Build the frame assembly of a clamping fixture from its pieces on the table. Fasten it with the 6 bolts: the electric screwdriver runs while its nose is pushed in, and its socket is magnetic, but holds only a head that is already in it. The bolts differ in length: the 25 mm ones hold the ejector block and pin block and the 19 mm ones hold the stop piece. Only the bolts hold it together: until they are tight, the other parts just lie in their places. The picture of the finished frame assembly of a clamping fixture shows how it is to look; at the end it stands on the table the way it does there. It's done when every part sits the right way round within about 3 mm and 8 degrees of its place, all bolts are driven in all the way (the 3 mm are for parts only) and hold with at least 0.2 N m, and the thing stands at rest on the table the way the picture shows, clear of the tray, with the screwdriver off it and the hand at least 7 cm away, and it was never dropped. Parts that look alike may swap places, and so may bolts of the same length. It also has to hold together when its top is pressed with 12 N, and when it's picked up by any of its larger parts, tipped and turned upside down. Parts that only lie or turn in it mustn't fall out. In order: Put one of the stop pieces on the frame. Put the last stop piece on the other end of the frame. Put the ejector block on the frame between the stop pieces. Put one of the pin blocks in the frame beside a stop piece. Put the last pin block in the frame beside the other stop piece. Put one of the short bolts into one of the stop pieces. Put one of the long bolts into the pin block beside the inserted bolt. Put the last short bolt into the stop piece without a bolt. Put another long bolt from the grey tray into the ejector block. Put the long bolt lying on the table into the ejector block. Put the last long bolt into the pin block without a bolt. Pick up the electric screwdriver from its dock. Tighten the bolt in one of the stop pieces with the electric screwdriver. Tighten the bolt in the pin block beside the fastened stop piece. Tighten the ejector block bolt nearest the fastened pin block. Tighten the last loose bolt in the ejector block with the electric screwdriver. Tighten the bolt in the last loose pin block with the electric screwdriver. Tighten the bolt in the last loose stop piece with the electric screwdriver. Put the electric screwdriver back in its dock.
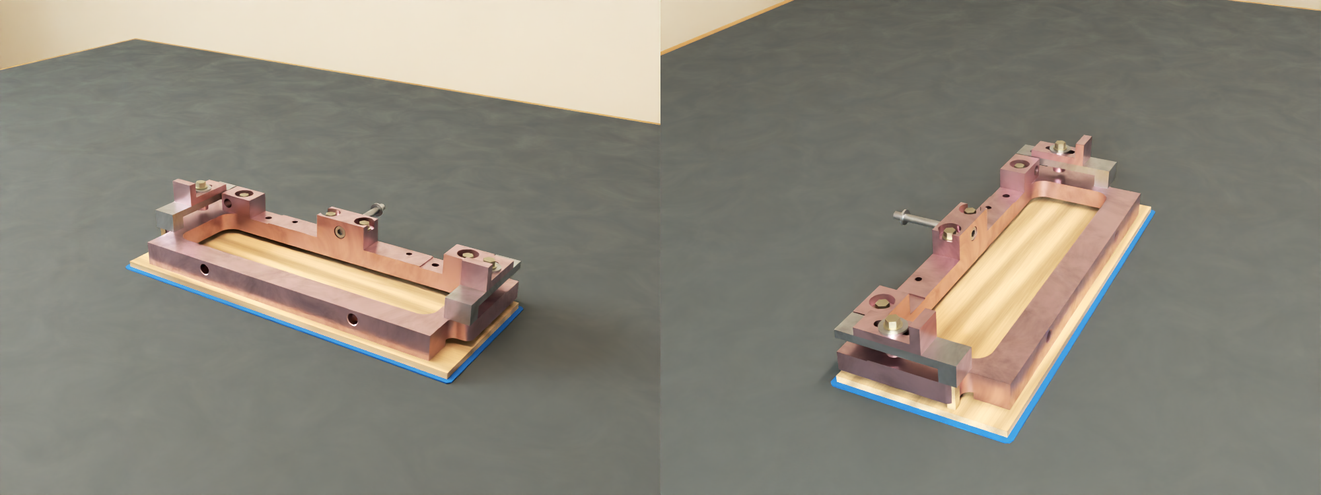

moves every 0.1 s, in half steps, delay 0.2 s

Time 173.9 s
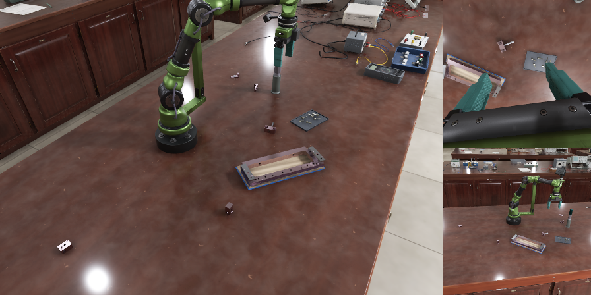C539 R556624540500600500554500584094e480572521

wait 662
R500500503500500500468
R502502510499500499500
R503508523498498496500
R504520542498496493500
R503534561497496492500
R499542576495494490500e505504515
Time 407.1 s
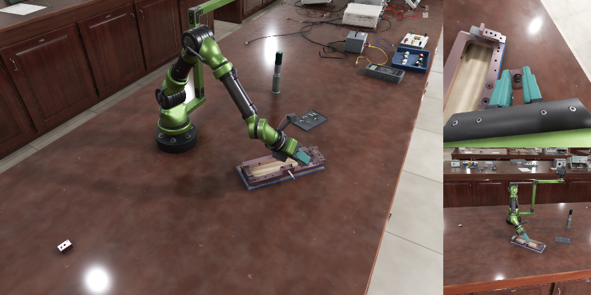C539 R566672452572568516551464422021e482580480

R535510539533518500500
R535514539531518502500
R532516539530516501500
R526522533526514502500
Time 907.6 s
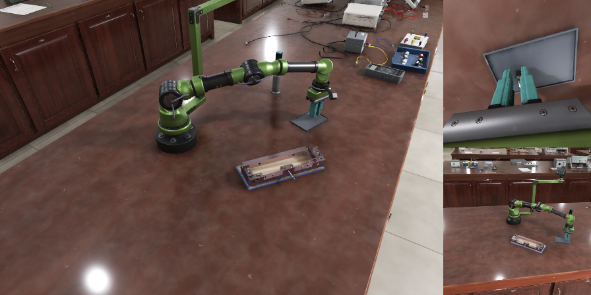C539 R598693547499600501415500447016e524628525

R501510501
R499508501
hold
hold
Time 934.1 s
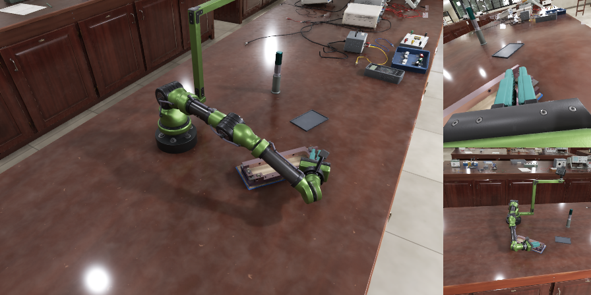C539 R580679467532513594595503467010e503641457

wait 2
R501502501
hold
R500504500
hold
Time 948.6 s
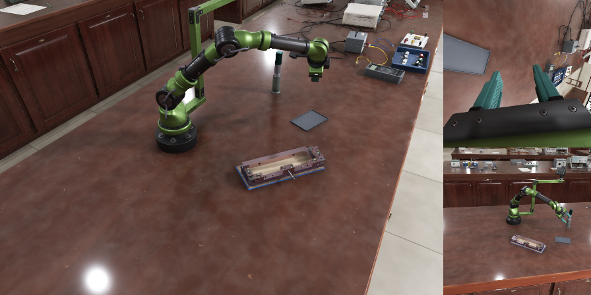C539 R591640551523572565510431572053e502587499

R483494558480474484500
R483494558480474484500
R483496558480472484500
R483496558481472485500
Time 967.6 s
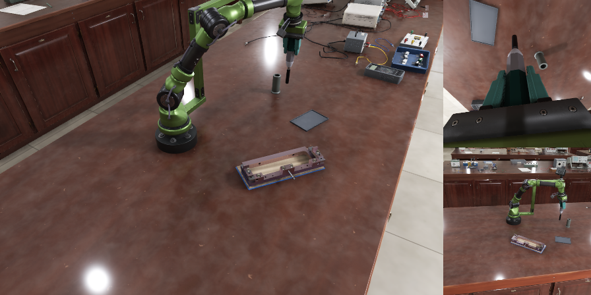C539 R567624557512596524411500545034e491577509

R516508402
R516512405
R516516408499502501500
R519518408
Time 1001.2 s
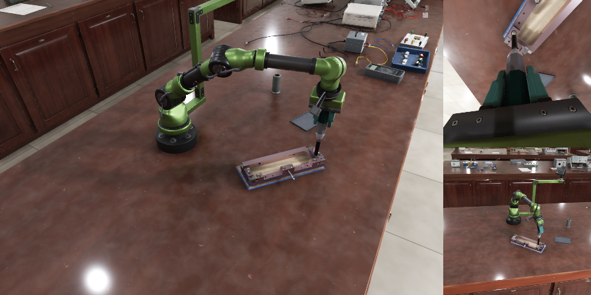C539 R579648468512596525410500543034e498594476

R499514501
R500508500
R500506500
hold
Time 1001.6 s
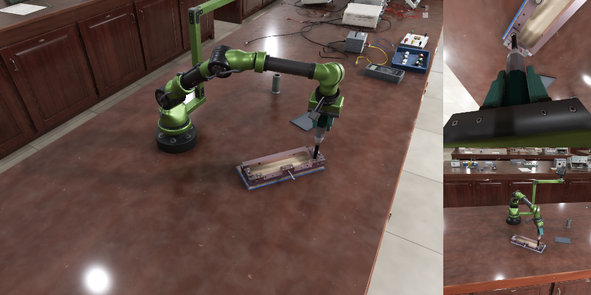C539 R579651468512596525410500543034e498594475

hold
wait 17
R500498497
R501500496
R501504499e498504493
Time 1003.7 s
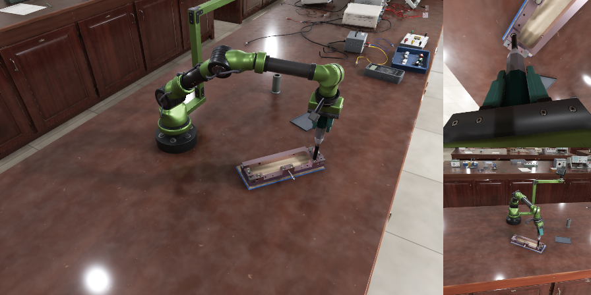C539 R579652468512596525410500543034e498594475

R500506500
R500506500
R501510501
R501514501
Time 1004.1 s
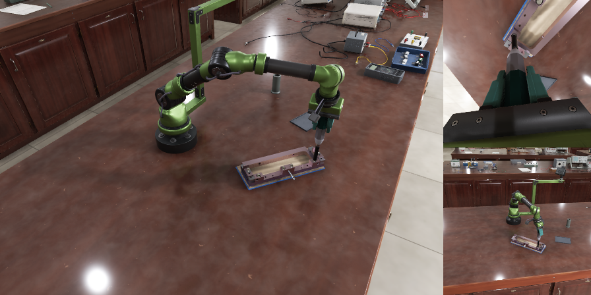C539 R579652468512596525410500543034e498595474

R501516501
R500516500
R501514501
hold
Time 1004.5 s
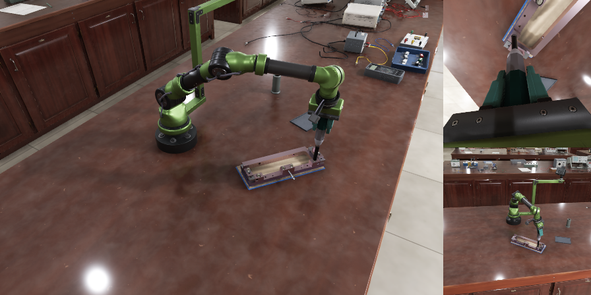C539 R579653468512596525410500543034e498595474

R500510500
R500510500
hold
hold
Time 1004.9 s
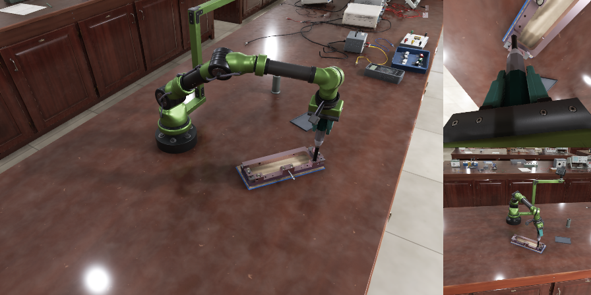C539 R579654468512596525410500543034e498595474

R501510499
hold
hold
R500510500499500499500
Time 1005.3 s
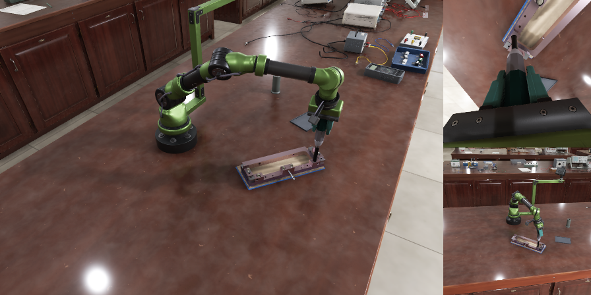C539 R579654468512596525410500543034e498596474

hold
R501510499
hold
R501510499
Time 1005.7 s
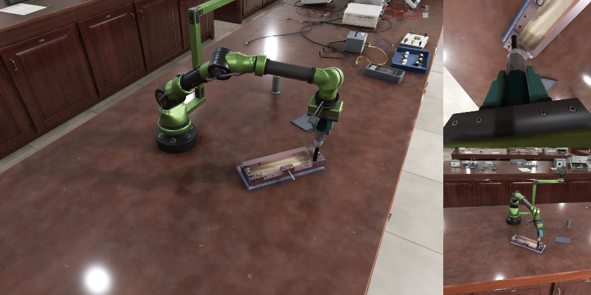C539 R579654468512596525410500543034e498595474

R501510499
hold
R501510499
hold
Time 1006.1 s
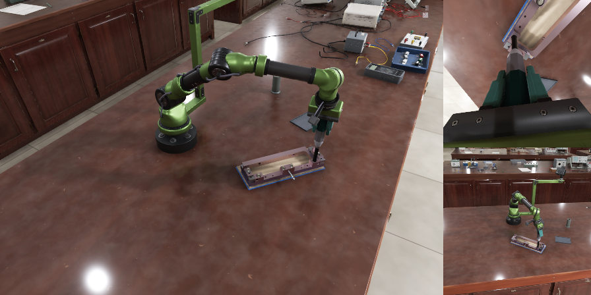C539 R579655468512596525410500543034e498596474

R501510499
hold
R501510499
hold
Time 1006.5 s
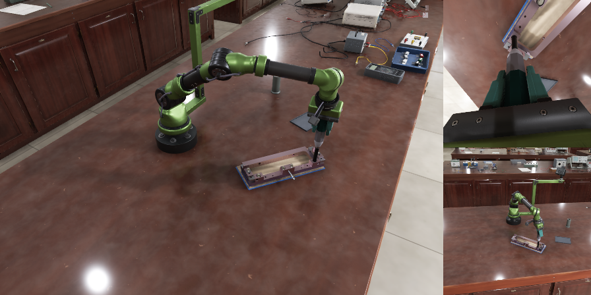C539 R579655468512596525410500543034e498596474

hold
R501510496
hold
hold
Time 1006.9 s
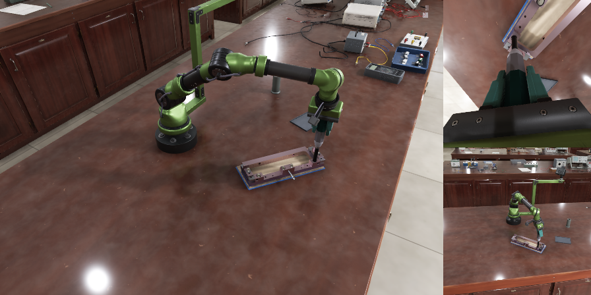C539 R579655468512596525410500543034e498596474

R501510499
hold
hold
R500510497
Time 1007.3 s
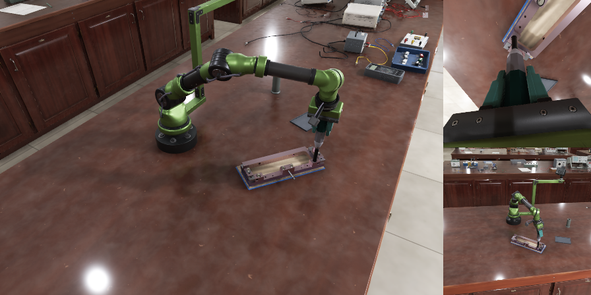C539 R579655468512596525410500543034e498596474

hold
R501510496
hold
hold
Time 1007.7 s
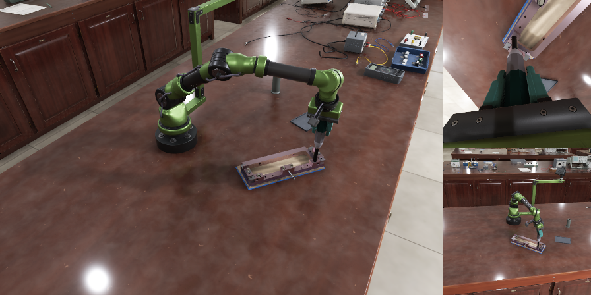C539 R579656468512596525410500543034e498596474

hold
hold
hold
hold
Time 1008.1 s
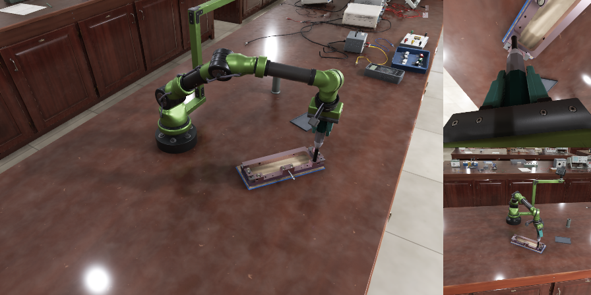C539 R579656468512596525410500543034e498596474

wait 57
R501508499
R501500499
R500488497
R498468496
R490444493
R467436488
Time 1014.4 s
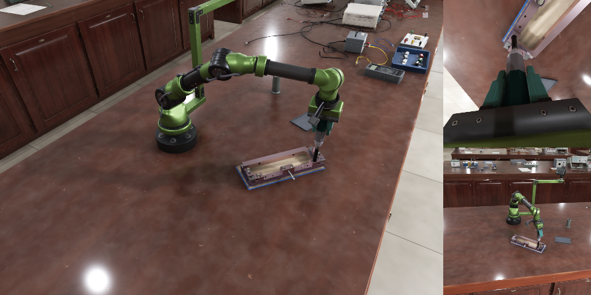C539 R579655468512596525410500543034e498596474

R446446482
R433466478499502501500
R429486477500502503500
R437502479
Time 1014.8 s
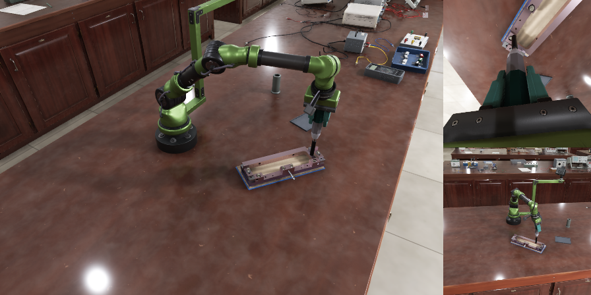C539 R571642465513596524410501544034e488587475

R451508484
R470510494
R486510498
hold
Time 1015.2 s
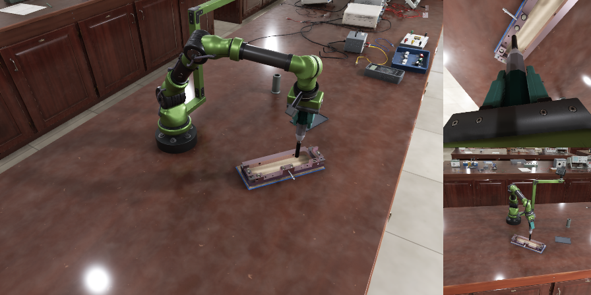C539 R559643461512596524410500544034e479581475

R499500499
hold
hold
hold
hold
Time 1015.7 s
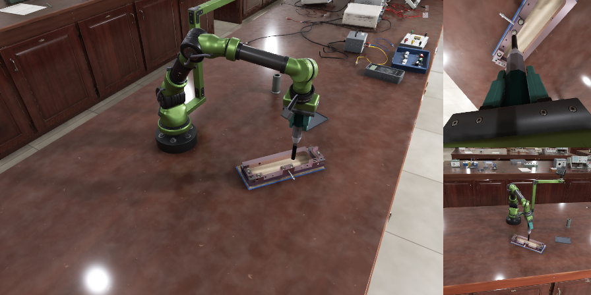C539 R558644461512596524410500544034e479581475

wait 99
R500500500
R499504501
R499512501
R499520501500502500500
R497522500
R499518499
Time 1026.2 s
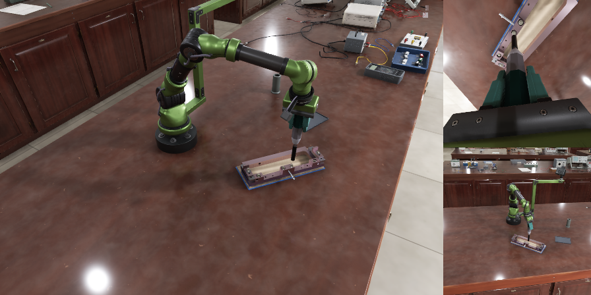C539 R558647461512596524411500545034e479581475

R499512499
R499508499
R500504500
hold
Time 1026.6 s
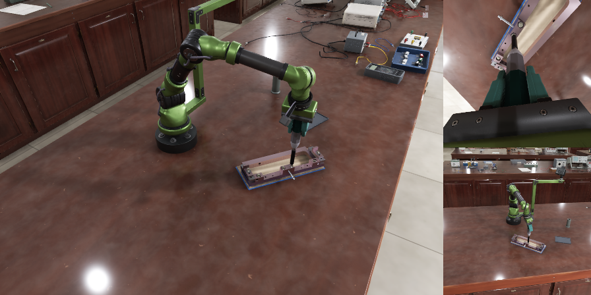C539 R557650461512596524411500545034e479582474

hold
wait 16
R499502499
R499504499
R501506499
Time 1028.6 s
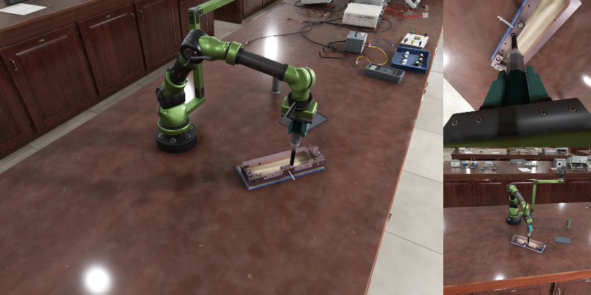C539 R557651461512596524411500545034e479582474

R503508500
R501512501
R500516500
R500518500
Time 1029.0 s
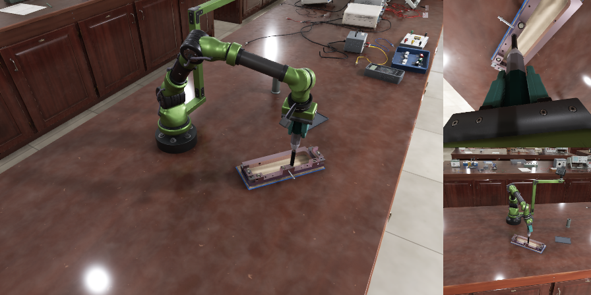C539 R558651461512596524411500545034e479582474

R501512499
R500510500
R500510500
R500510500
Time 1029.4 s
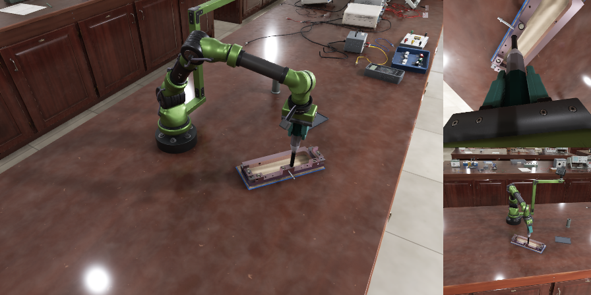C539 R558653461512596524411499545034e480583474

R500510500
hold
hold
hold
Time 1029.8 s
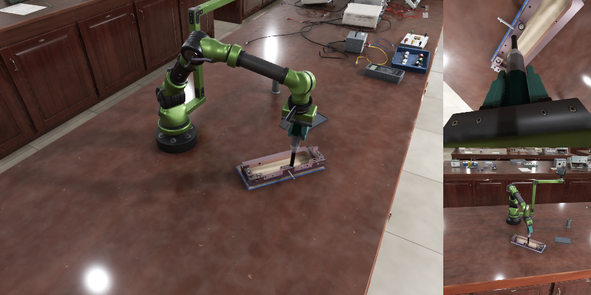C539 R558653461512596524411499545034e480583473

hold
R499510499
hold
hold
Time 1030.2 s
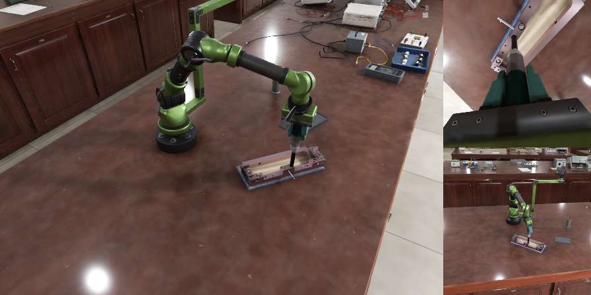C539 R558653461512596524411499545034e480583473

R500510500
hold
hold
hold
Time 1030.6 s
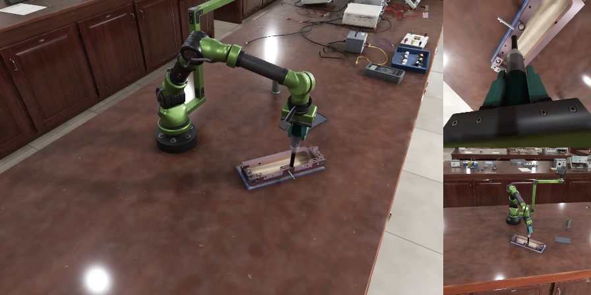C539 R558654461512596524411500545034e480583473

hold
hold
hold
R500510500
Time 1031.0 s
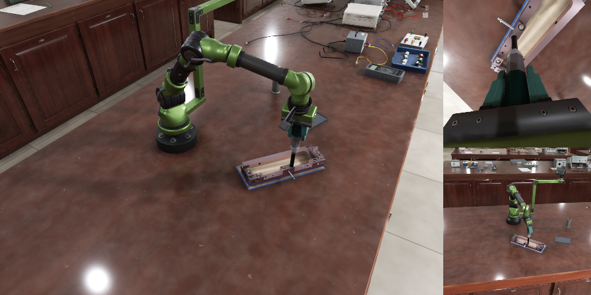C539 R558654461512596524411500545034e480583473

hold
hold
hold
hold
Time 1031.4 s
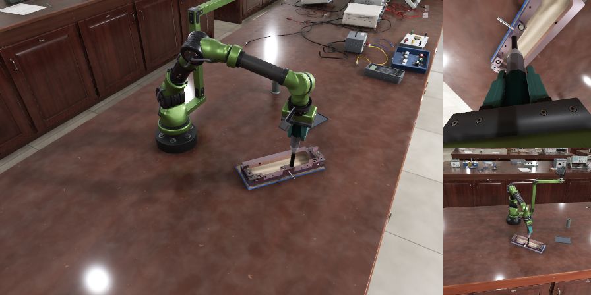C539 R558654461512596524411500545034e480583473

R499510501
hold
R500508500
hold
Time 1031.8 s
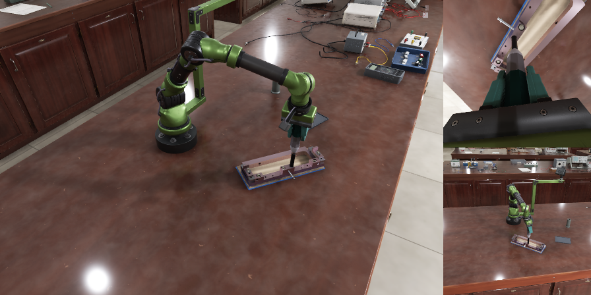C539 R557654461512596524411500545034e479582473

R500510500
hold
R500510500
R499510499
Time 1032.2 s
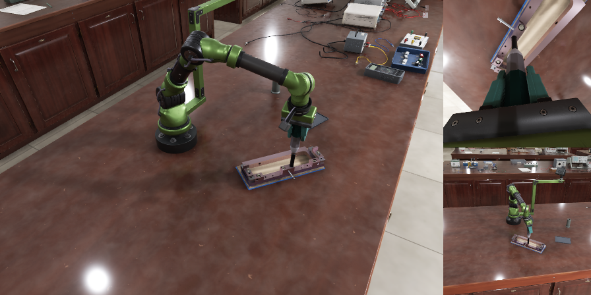C539 R558655461512596524411500545034e480583473

hold
R499510499500500500500
hold
hold
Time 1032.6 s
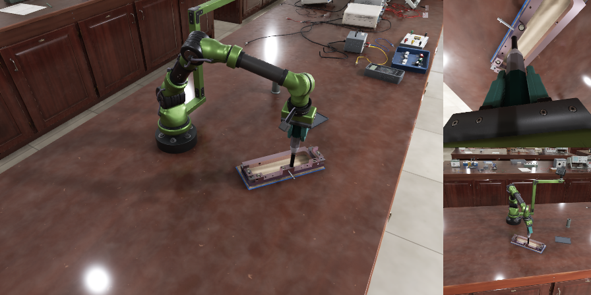C539 R558655461512596524411500545034e480583473

hold
hold
hold
hold
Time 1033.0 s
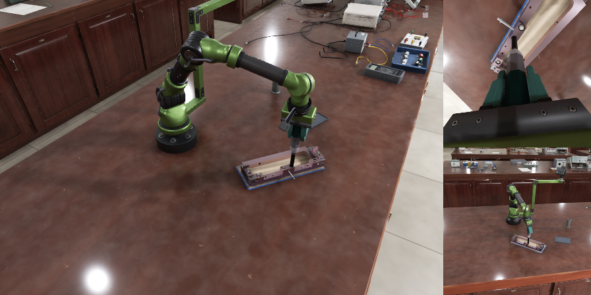C539 R558655461512596524411500545034e480583473

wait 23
R500508500
R499502499
R499490499
R496468499
R491444497
R479444494
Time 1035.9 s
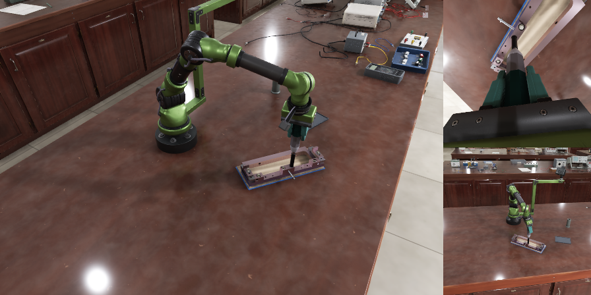C539 R557653461512596524411500545034e479582474

R467464485
R468486487
R480500492
R490504496
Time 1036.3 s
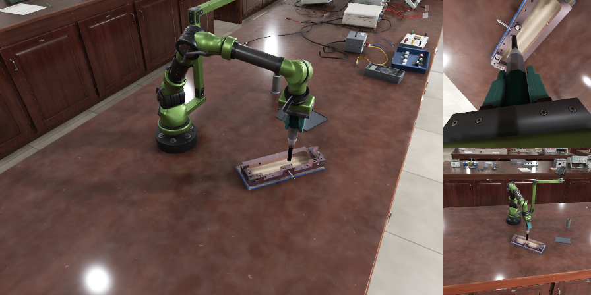C539 R552644459512596524411500545034e474579476

hold
hold
hold
hold
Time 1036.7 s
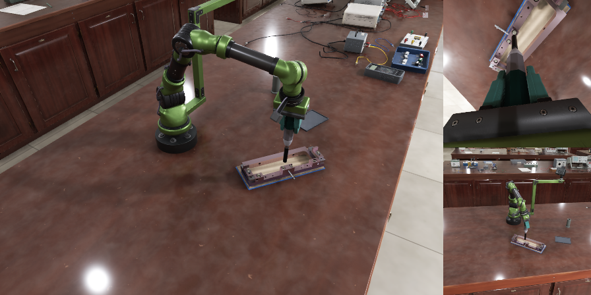C539 R550645458512596524411500545034e474578476

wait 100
R499500501
R499502501
R499506501
R499514501
R499520501
